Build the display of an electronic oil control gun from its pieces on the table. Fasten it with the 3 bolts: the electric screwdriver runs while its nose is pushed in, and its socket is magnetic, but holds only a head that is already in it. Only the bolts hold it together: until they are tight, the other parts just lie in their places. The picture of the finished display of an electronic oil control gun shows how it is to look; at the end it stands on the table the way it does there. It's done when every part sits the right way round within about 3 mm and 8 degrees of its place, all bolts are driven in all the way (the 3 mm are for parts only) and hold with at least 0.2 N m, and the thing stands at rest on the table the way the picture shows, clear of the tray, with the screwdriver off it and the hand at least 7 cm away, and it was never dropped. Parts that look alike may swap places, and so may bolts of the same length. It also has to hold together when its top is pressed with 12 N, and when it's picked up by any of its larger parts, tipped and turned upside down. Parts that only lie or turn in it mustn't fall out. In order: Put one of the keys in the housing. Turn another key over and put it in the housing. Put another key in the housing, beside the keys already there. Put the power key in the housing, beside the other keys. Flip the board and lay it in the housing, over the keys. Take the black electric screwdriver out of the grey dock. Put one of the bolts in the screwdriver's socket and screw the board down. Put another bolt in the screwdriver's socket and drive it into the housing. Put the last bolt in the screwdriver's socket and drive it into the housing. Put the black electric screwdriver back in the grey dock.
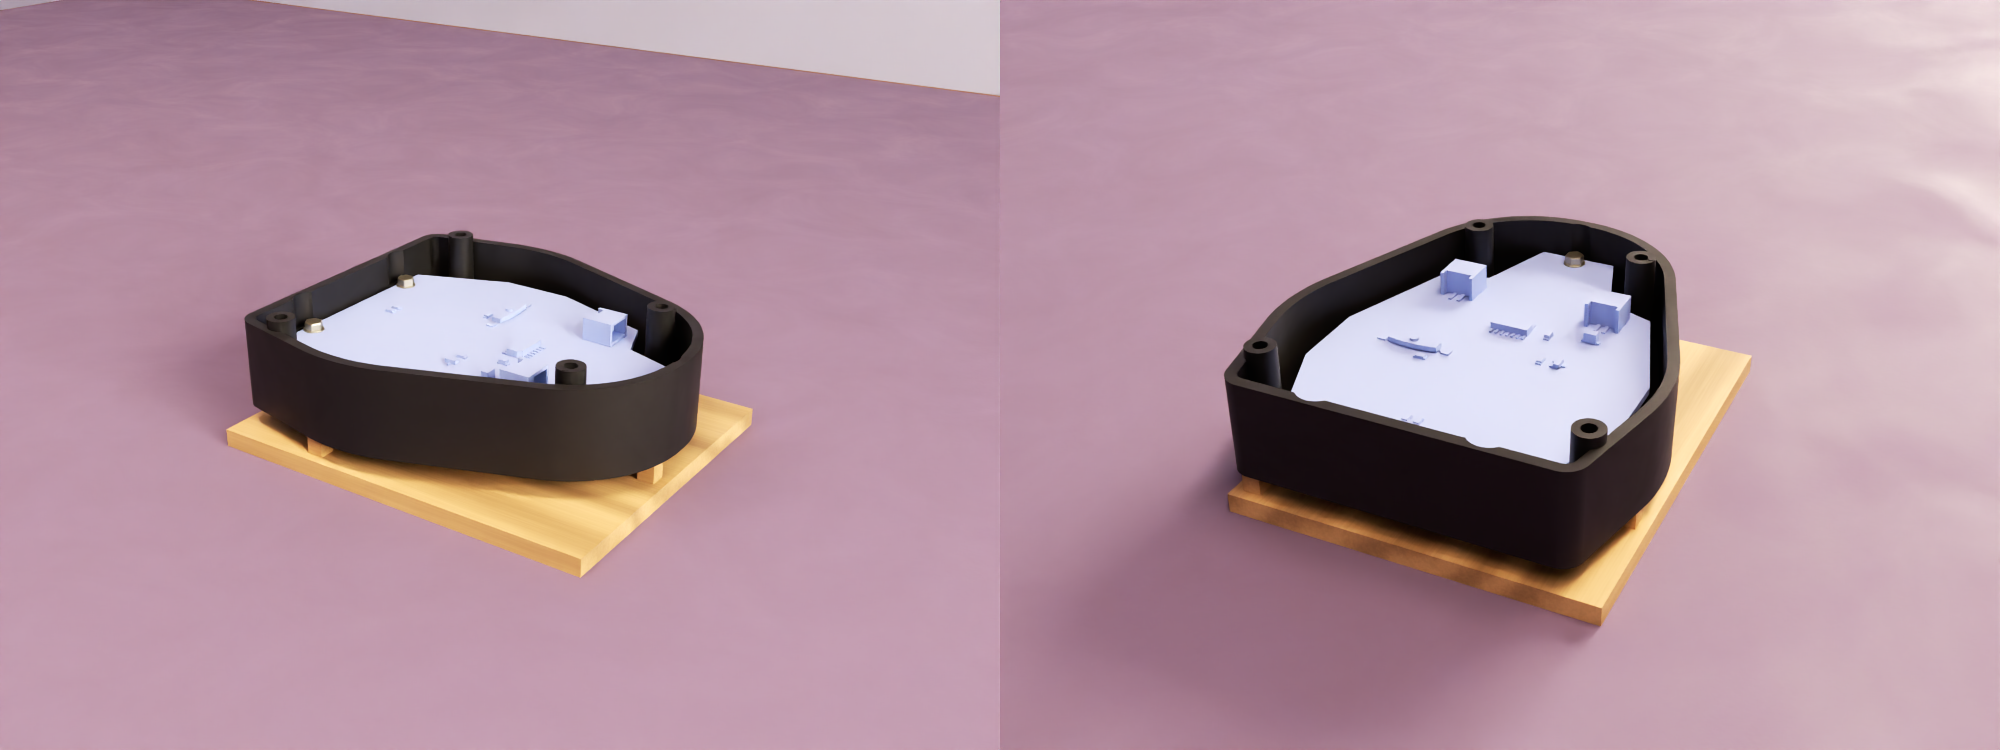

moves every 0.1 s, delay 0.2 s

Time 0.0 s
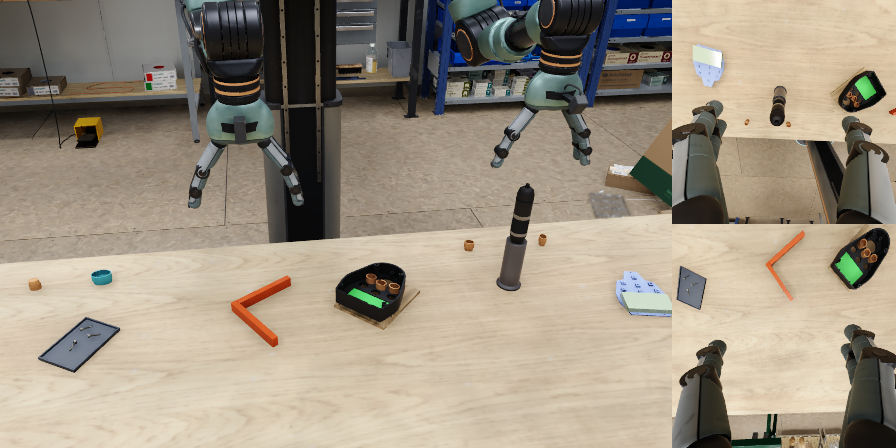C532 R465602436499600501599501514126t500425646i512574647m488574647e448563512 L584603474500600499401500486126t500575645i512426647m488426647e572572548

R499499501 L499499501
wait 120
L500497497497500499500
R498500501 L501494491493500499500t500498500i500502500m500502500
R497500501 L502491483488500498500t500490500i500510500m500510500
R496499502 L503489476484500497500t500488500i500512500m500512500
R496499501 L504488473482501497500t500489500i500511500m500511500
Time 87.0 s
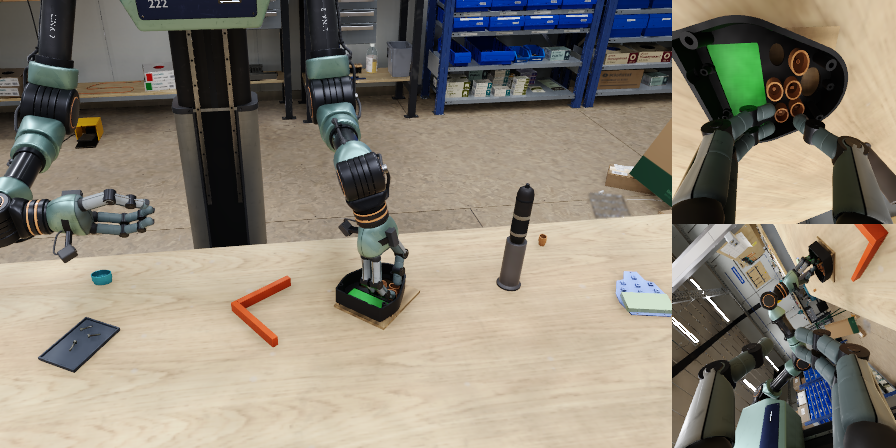C532 R416625465599500514493586550024t500479646i512520646m488520647e354605533 L524667470527596500564482575019t500519645i512482646m488482646e495606549

hold
hold
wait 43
L500493501
L500485501
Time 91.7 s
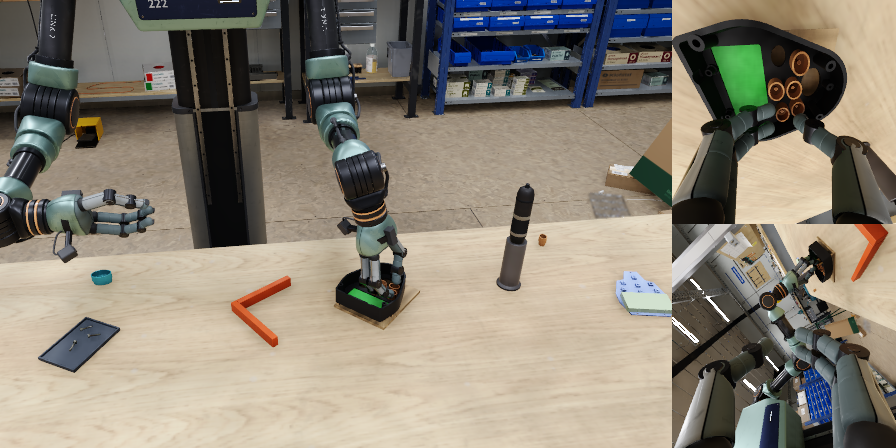C532 R416625465599500514493586550024t500479646i512520646m488520647e354605533 L524666470527596500564482575020t500519646i512482646m488482646e495606549

L502479506501502501500
L506477513502504501500
L513483524503507502500
L519493535504510503500
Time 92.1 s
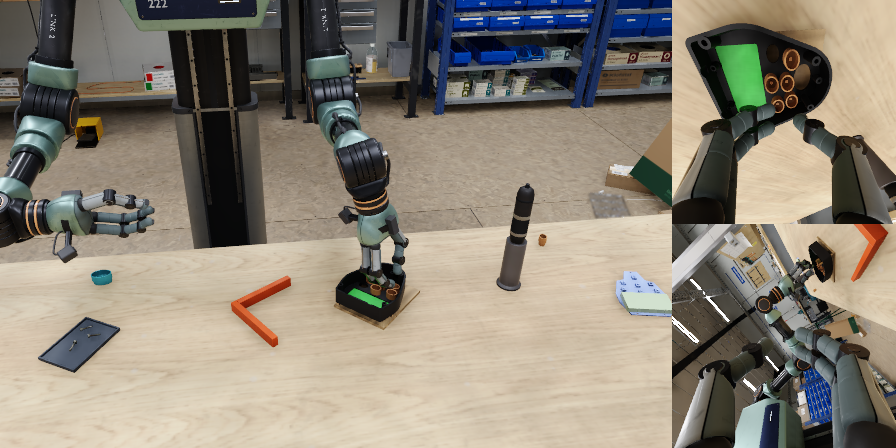C532 R416625465599500514493586550024t500479646i512520646m488520647e354605533 L524660472526597501565482574020t500519646i512482646m488482646e496606549

L523498540505513503500
L523498540505513503500
L524499538505513504500
L526500536505514504500
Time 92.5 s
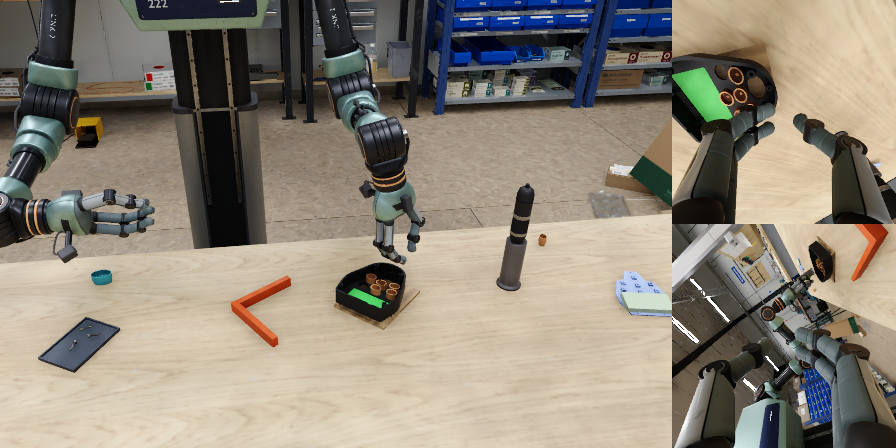C532 R416624465599500514493586550024t500479646i512520646m488520647e354605533 L532657486523597502577480561020t500519646i512482646m488482646e506607561

L528500532504514504500
L529500529504514505500
L532499526503514505500
L534499523503514505500
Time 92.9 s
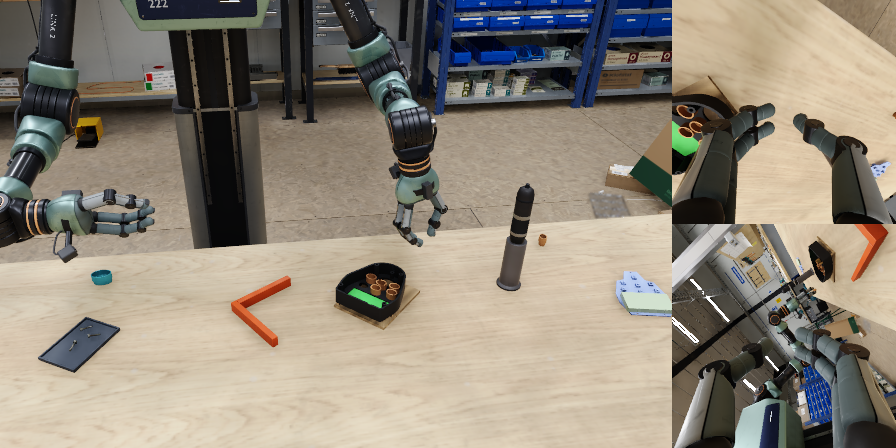C532 R416625465599500514493586550024t500479646i512520646m488520647e354605533 L544657500518598505589482543020t500519646i512482646m488482646e523601576

L536499520503515505500
L537500519502515506500
L539501518502515506500
L540500517502515505500t500501500i500499500m500499500
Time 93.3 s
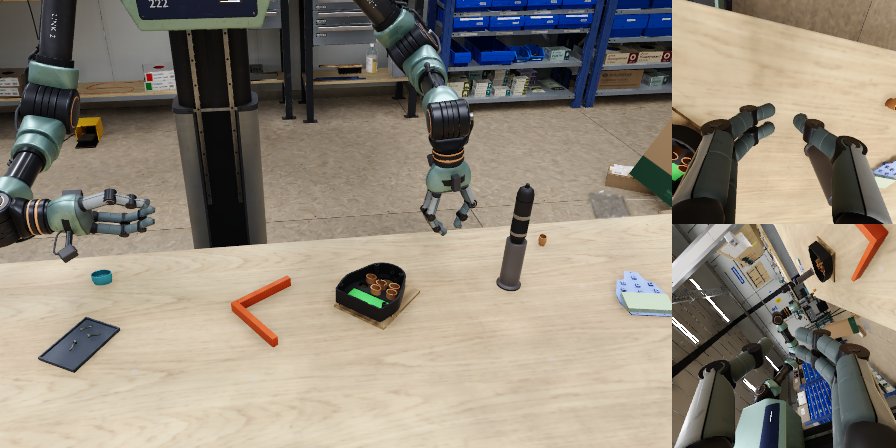C532 R416624465599500514493586550024t500479646i512520646m488520647e354605533 L559657510512599506597487521020t500519646i512482646m488482646e541588584

L541499513501514504500
L542499507500513504500i500498500
L542500497499512504500t500502500m500498500
L539502487498511502500
